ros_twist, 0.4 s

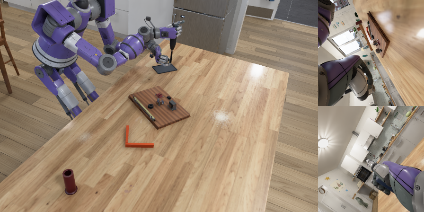R 581 262 1111, 34 94 9, 94 -34 7, 0, tips 65 95 80, 21 36 77, 5 34 74, -11 32 72. L 571 204 889, 98 7 -19, -7 100 -3, 0, tips 17 -38 106, 19 -51 107, 7 -45 63, -10 -43 56. Base. Camera 1054 -1205 1717, -28 74 -62, 91 41 8

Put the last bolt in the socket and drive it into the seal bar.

right_twist: {linear: {x: 0.000, y: 0.000, z: 0.000}, angular: {x: 0.00, y: 0.00, z: 0.00}}
right_gripper: {position: 0.000}
right_thumb: {thumb_x: 0.000, thumb_y: 0.000, thumb_z: 0.000}
right_index: {index_x: 0.000, index_y: 0.000, index_z: 0.000}
right_middle: {middle_x: 0.000, middle_y: 0.000, middle_z: 0.000}
right_ring: {ring_x: 0.000, ring_y: 0.000, ring_z: 0.000}
left_twist: {linear: {x: -0.003, y: 0.003, z: 0.002}, angular: {x: 0.00, y: 0.00, z: 0.00}}
left_gripper: {position: 0.000}
left_thumb: {thumb_x: 0.000, thumb_y: 0.000, thumb_z: 0.000}
left_index: {index_x: 0.000, index_y: 0.000, index_z: 0.000}
left_middle: {middle_x: 0.000, middle_y: 0.000, middle_z: 0.000}
left_ring: {ring_x: 0.000, ring_y: 0.000, ring_z: 0.000}
cmd_vel: {linear: {x: 0.000, y: 0.000}, angular: {z: 0.000}}
